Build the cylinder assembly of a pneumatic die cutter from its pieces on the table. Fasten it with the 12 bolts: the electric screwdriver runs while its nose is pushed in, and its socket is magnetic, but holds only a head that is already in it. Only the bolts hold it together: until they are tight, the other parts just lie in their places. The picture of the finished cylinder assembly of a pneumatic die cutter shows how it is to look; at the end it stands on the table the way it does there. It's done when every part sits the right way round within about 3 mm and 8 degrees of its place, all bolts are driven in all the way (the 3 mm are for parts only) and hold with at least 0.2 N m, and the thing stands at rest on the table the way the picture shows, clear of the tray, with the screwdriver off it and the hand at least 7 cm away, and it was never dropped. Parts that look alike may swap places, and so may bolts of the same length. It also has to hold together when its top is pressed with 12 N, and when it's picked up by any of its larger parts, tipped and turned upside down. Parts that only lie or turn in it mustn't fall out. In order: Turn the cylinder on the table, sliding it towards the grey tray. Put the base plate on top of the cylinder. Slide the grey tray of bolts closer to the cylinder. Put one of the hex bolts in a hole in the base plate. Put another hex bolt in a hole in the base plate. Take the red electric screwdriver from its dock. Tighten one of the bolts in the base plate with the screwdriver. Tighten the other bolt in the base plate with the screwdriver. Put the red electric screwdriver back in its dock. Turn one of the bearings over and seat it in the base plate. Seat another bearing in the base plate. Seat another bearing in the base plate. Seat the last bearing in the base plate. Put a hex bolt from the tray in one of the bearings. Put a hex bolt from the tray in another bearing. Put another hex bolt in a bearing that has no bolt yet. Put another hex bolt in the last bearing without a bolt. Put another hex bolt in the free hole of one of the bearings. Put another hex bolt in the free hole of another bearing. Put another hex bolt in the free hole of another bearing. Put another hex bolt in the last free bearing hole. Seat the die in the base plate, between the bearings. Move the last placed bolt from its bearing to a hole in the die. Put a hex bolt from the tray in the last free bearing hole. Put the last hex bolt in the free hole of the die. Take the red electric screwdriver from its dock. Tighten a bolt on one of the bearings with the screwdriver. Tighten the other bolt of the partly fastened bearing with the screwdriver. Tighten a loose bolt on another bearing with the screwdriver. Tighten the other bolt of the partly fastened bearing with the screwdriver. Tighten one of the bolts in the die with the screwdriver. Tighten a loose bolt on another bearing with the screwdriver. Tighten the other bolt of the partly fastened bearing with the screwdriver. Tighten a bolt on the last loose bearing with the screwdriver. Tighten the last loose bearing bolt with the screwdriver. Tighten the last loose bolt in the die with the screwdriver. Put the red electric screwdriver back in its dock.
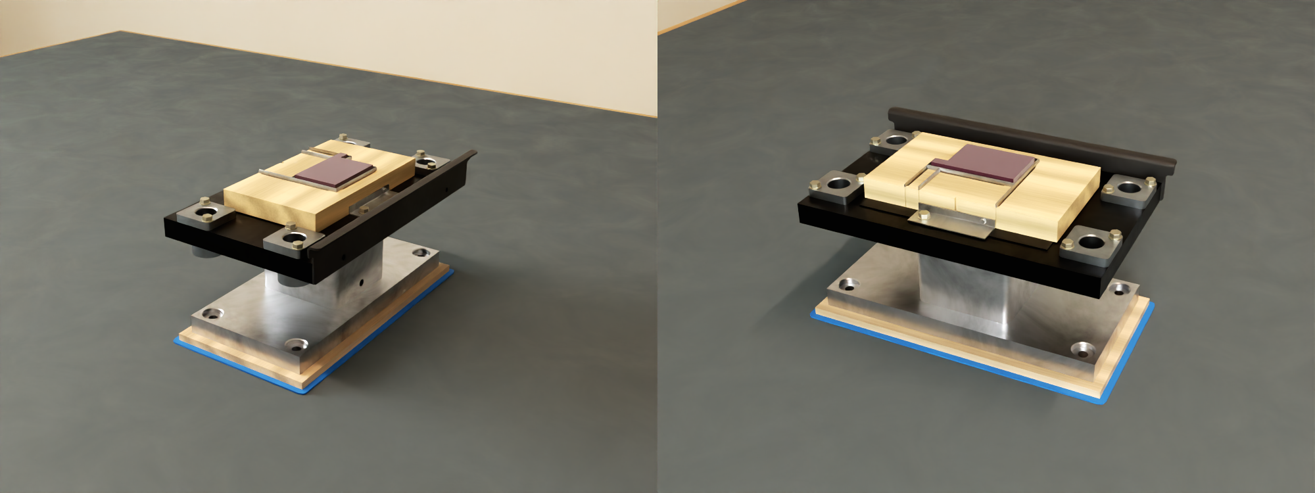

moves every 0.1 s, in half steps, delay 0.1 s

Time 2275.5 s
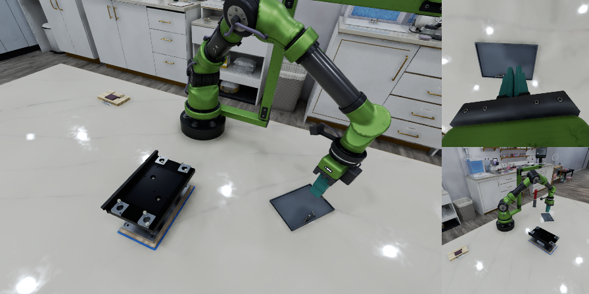C542 R570613334491600501578507562006e515518366

R436470495507480530500
R436472497507480530500
R438474497509482532500
R434476497509482532500
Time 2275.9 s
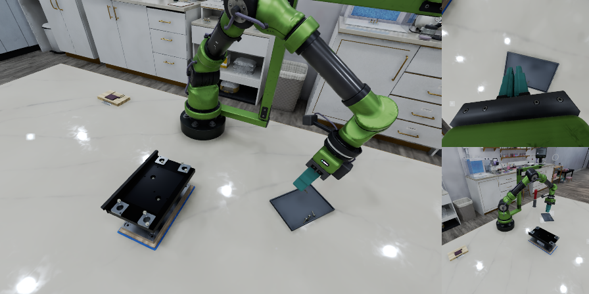C542 R555605333466594502564521574006e515515368

R426478493509482530500
R424480495511484530500
R423478497513484531500
R421478501513484531500
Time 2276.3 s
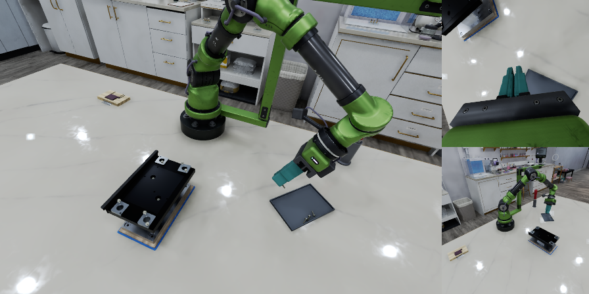C542 R539600332445584503548528583006e515514370

R417478500513484531500
R415478502513486531500
R412480505513486531500
R407482508515488531500
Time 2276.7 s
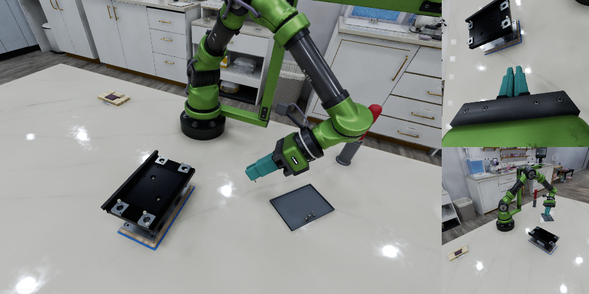C542 R521595333428569503531528591006e514511373

R403480512517488531500
R402482516517490531500
R403484522517490529500e481490507
R402488530517490529500
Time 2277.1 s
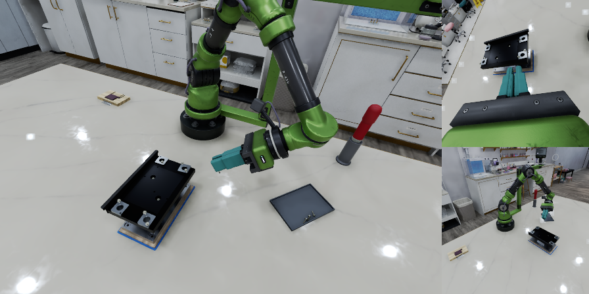C542 R503591335415553503518523596006e511509375

R403492536517492529500
R406496541518494527500
R409500545516494525500
R424510544514496523500
